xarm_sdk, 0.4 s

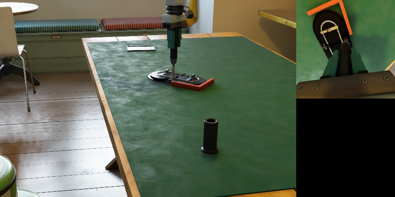R 774 116 165, 1 0 -100, -80 -60 0, 28. Base. Camera 331 -1610 578, 18 92 -34, 98 -19 0
arm.set_servo_cartesian([773.9, 116.1, 164.9, -179.9, -0.3, -53.1])
arm.set_gripper_position(251)
base.move(0.0, 0.0, 0.0)

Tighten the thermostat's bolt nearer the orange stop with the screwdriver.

arm.set_servo_cartesian([773.1, 116.1, 157.5, -180.2, -0.5, -53.1])
arm.set_gripper_position(0)
